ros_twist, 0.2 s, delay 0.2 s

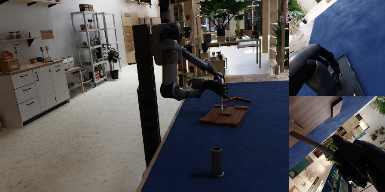R 370 -155 160, 27 -96 8, 94 25 -24, 0, tips 66 96 78, 24 35 80, 6 29 70, -12 26 65. L 465 526 31, -1 -1 -100, -100 -1 1, 0, tips 17 -41 107, 24 -52 109, 6 -44 68, -13 -42 61. Base. Camera 38 -1691 576, -10 96 -25, 99 7 -11

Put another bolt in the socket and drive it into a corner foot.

right_twist: {linear: {x: 0.004, y: 0.010, z: 0.036}, angular: {x: 0.01, y: -0.01, z: 0.02}}
right_gripper: {position: 0.000}
right_thumb: {thumb_x: 0.000, thumb_y: 0.000, thumb_z: 0.000}
right_index: {index_x: 0.000, index_y: 0.000, index_z: 0.000}
right_middle: {middle_x: 0.000, middle_y: 0.000, middle_z: 0.000}
right_ring: {ring_x: 0.000, ring_y: 0.000, ring_z: 0.000}
left_twist: {linear: {x: -0.009, y: -0.051, z: 0.013}, angular: {x: -0.16, y: 0.05, z: 0.04}}
left_gripper: {position: 0.000}
left_thumb: {thumb_x: 0.000, thumb_y: 0.000, thumb_z: 0.000}
left_index: {index_x: 0.000, index_y: 0.000, index_z: 0.000}
left_middle: {middle_x: 0.000, middle_y: 0.000, middle_z: 0.000}
left_ring: {ring_x: 0.000, ring_y: 0.000, ring_z: 0.000}
cmd_vel: {linear: {x: 0.000, y: 0.000}, angular: {z: 0.00}}
